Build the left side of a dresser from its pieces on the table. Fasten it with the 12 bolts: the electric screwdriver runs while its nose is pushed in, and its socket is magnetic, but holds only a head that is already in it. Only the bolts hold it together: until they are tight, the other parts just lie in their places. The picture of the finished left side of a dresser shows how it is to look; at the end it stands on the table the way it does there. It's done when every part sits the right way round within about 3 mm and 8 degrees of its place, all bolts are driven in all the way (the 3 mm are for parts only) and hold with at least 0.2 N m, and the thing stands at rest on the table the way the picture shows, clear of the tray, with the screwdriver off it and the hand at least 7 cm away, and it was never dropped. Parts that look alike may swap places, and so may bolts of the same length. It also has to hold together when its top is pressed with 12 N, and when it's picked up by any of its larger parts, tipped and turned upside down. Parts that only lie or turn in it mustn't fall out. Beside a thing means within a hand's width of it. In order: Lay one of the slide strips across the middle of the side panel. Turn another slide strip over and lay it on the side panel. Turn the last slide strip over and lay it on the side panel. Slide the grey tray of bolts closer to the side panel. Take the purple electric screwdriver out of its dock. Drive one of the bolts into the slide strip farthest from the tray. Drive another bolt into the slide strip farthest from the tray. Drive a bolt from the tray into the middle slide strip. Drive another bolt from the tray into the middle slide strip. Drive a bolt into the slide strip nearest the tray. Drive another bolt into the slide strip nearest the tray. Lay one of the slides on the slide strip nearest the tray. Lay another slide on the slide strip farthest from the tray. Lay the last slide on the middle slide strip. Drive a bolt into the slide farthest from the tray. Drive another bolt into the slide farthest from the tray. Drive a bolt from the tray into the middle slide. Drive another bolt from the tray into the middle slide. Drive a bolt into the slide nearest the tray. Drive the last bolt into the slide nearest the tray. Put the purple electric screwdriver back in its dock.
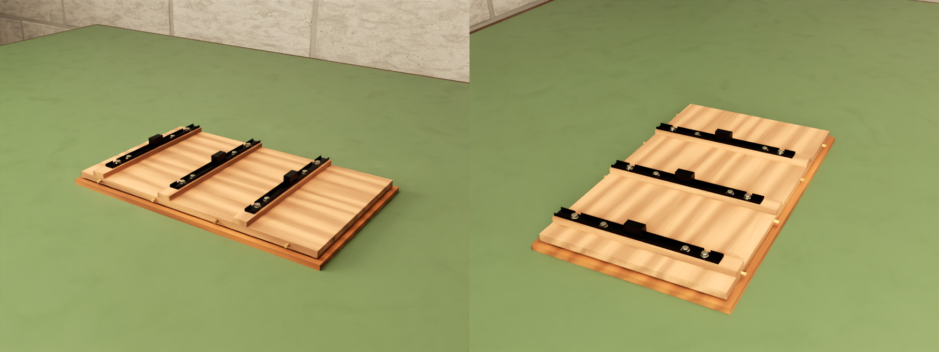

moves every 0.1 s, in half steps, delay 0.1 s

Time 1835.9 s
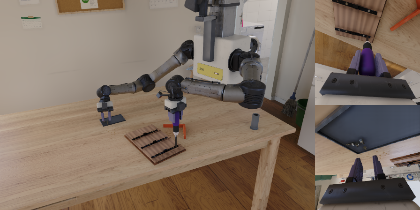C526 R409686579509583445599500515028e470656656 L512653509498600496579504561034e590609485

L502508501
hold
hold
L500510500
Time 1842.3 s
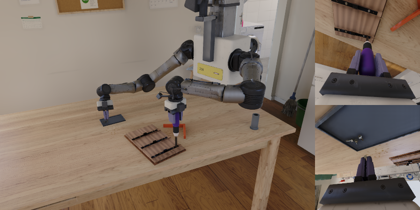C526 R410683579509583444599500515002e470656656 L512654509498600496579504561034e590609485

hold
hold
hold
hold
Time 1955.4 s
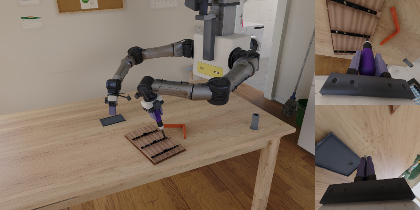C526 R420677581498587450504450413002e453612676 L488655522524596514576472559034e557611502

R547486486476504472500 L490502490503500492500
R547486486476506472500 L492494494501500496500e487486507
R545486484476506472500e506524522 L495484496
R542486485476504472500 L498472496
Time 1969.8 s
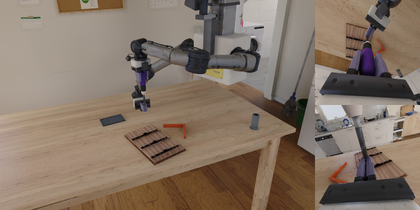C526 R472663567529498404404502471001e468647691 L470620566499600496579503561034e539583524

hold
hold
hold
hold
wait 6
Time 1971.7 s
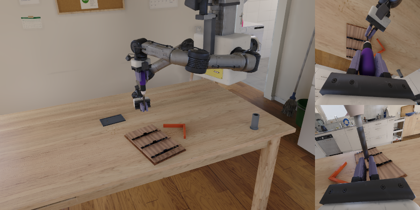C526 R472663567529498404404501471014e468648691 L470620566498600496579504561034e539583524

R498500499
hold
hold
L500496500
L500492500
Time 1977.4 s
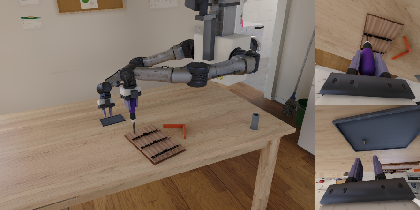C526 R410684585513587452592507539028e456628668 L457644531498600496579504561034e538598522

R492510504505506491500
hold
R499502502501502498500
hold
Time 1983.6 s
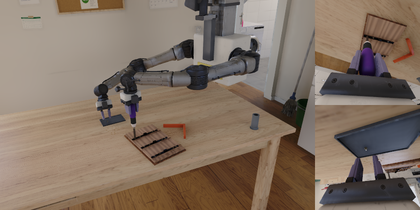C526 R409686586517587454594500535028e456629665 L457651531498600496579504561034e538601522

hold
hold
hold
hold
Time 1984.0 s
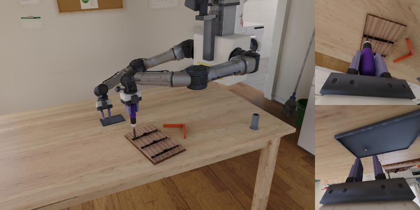C526 R409686586517587454594500535028e456629665 L457651531498600496579504561034e538601522

hold
hold
hold
hold
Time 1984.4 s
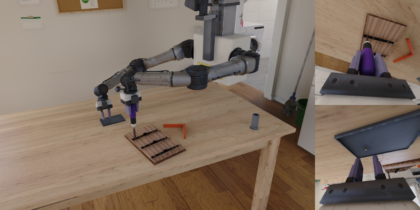C526 R409686586517587454594500535028e456629665 L457651531498600496579504561034e538601522

hold
hold
hold
hold
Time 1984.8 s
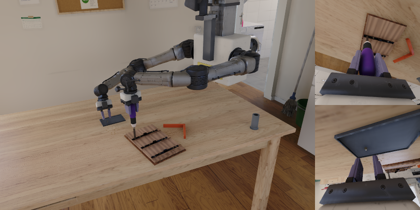C526 R409686586517587454594500535028e456629665 L457651531498600496579504561034e538601522

hold
hold
hold
hold
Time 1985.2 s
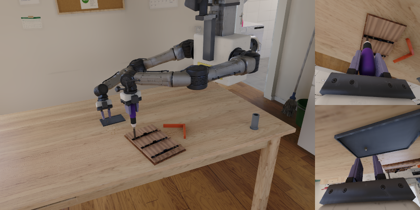C526 R409686586517587454594500535028e456629665 L457651531498600496579504561034e538601522

hold
hold
hold
hold
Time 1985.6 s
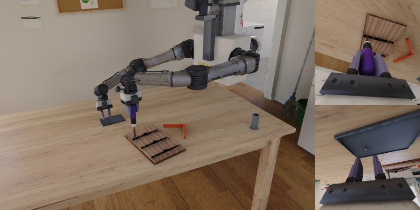C526 R409686586517587454594500535028e456629665 L457652531498600496579504561034e538601522

hold
hold
L498502499
L498506499
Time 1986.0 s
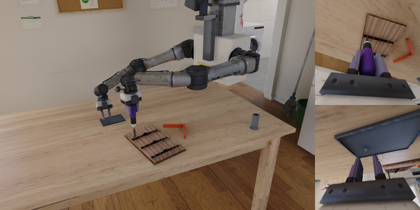C526 R409686586517587454594500535028e456629665 L457652531498600496579504561034e538601522

L500510500
hold
L500508500
L500508500
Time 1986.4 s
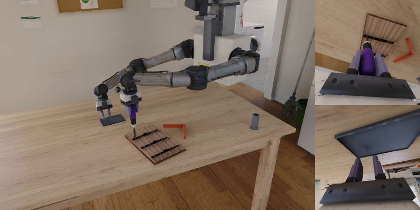C526 R409686586517587454594500535028e456629665 L457652531499600496579504561034e538602522

hold
hold
L500508500
hold
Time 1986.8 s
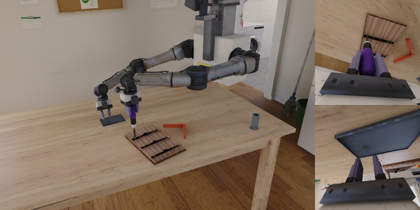C526 R409686586517587454594500535028e456629665 L457652531499600496579504561034e538602522

hold
hold
hold
Le502542501
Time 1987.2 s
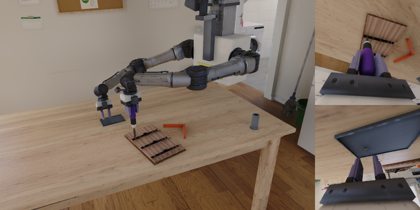C526 R409686586517587454594500535028e456629665 L457652531499600496579504561034e538602522

L500508500
hold
hold
L500508500
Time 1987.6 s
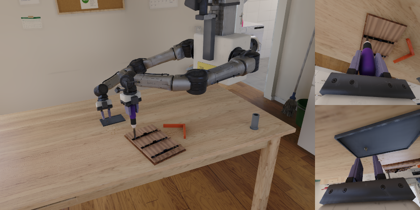C526 R409686586517587454594500535028e456628665 L457653531499600496579503561034e538607523

hold
hold
L500508500
hold
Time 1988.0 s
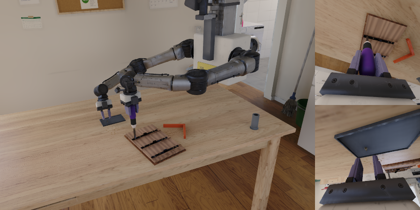C526 R409686586517587454594500535028e456628665 L457653531499600496579503561034e538607523

hold
hold
L500508500
hold
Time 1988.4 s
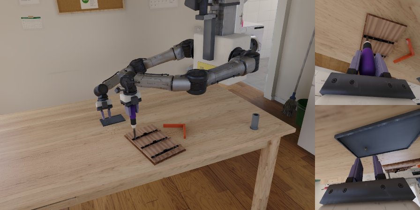C526 R409686586517587454594500535028e456628665 L457653531499600496579503561034e538607523

hold
L502508501
hold
R502502501500500500480 L500508500
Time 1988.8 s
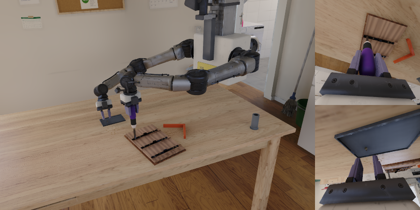C526 R409686586517587454594500535028e456628665 L457653531499600496579504561034e538607522

R502504501
R502506501500502500500 L500510500
R500508500500504500500
R500510500500504500500
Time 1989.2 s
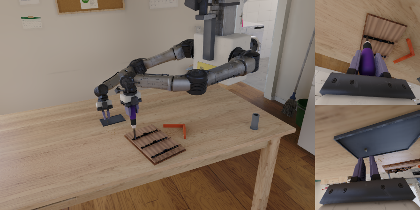C526 R409687586516587454594500533006e456629665 L457653531499600496579503561034e538607523

R503512500500504500500
R502510501
R500510503 L500510500
R500510500
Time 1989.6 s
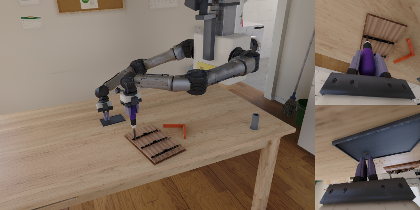C526 R409689586515587454595500532006e457630665 L457654531499600496579503561034e538607523

R502510501
R502510501
R500510503
R500510500 L502510501
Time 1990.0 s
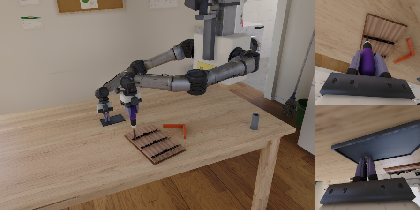C526 R409691586515587454595500532006e457631665 L457654531499600496578503562034e538607523

R500508500
R502500501
hold
hold
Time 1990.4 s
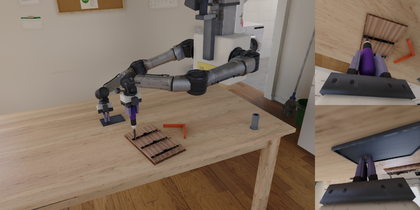C526 R409691586515587454595500531006e457631665 L457654531499600496579504561034e538608522

hold
hold
hold
hold
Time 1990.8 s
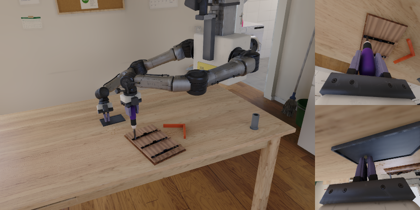C526 R409691586515587454595500532006e457631665 L457654531499600496579504561034e538608522

R500500500500500500497
hold
hold
hold
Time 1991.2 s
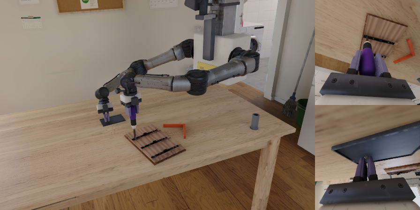C526 R409691586515587454595500532002e457631665 L457654531499600496579504561034e538608522

hold
hold
hold
R502500501
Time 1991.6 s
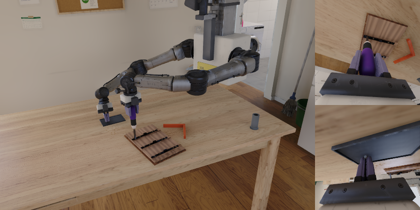C526 R409691586515587454595500532002e457631665 L457654531499600496579504561034e538608522

R502496501
R499490502
R500480500
R500472500
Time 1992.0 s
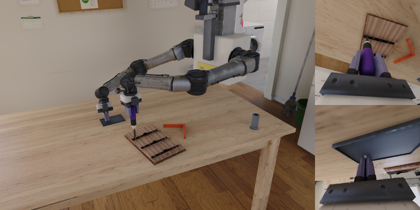C526 R409689586515587454595500532002e457630665 L457654531499600496579504561034e538608522

R502466501
R502472501
R502486501
hold
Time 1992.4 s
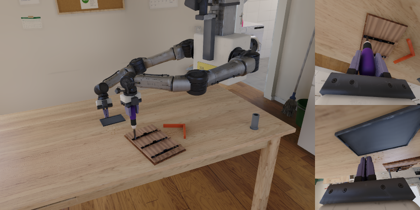C526 R409683586515587454595500532002e456628667 L457654531499600496579504561034e538608522

hold
hold
hold
hold
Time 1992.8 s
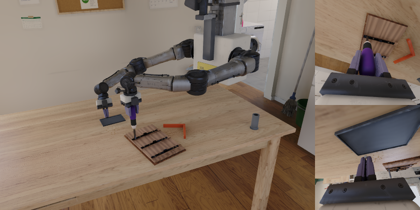C526 R409683586515587454595500532002e456628667 L457654531499600496579504561034e538608522

hold
hold
hold
hold
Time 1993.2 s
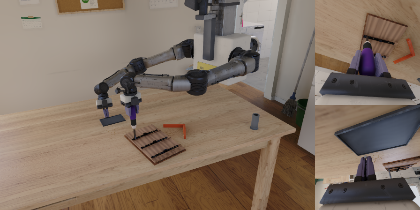C526 R409684586515587454595500532002e456628667 L457654531499600496579504561034e538608522

hold
hold
hold
hold
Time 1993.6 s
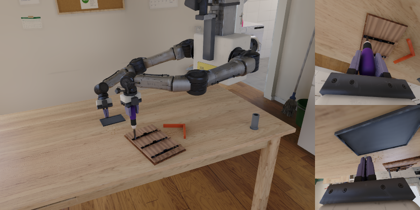C526 R409684586515587454595500532002e456628667 L457654531499600496579504561034e538608522

hold
R500500500
hold
hold
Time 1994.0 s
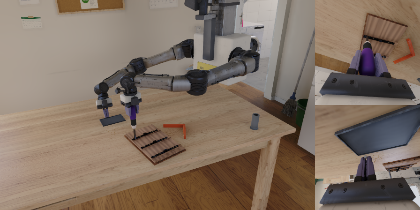C526 R409683586515587454595500532002e456628667 L457654531499600496579504561034e538608522

hold
hold
hold
hold
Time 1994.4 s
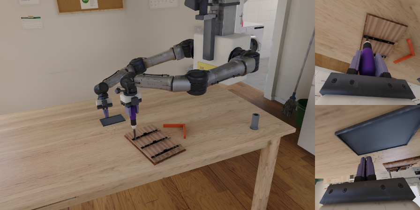C526 R409683586515587454595500532002e456628667 L457654531499600496579504561034e538608522

hold
hold
hold
hold
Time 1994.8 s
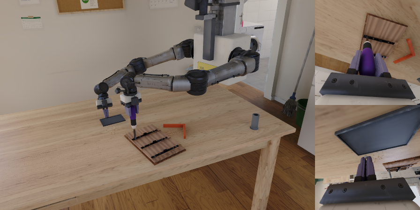C526 R409683586515587454595500532002e456628667 L457654531499600496579504561034e538608522

hold
hold
hold
hold
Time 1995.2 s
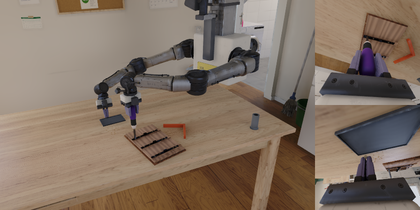C526 R409683586515587454595500532002e456628667 L457654531499600496579504561034e538608522

hold
hold
R502498501 L500508500
R504494501499500502500 L500506500
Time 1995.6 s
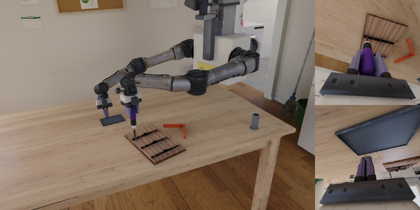C526 R409683586515587454595500532002e456628667 L457654531499600496579504561034e538608522

R508490499498498506500 L500504500
R512488497496494512500 L502502501
R519488495494490521500 L502502501
R526490492492488527500 L503502502499500502500
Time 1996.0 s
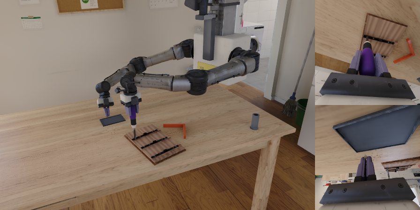C526 R411681585509587452593510535002e456627673 L457653531498600496579504561034e538607522

R533492490491488531500 L508502503495500506500
R533490487491488531500 L514504508493500509500
R533490487490486533500e500490533 L520504510491500515500
R532490485490486533500 L526504515487502520500
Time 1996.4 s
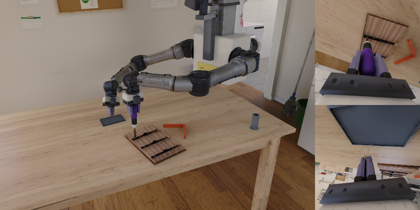C526 R419679583494584446584533542002e456625681 L459653533492599491578512561034e542608517

R532490485490486533500 L531506519486500522500
R531492486491486531500 L531510519484500523500
R533492487490486533500 L528510519487500520500
R533488487490486533500 L522508517489500517500
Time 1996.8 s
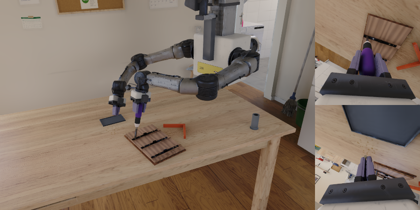C526 R426677580480577439569556547002e457625686 L465654537475595480575532558034e550609509

R533486487490486533500 L517506514490500513500
R531488489490486533500 L511500509495500509500
R530490491490486533500 L506490505
R530490488490486533500 L503478502
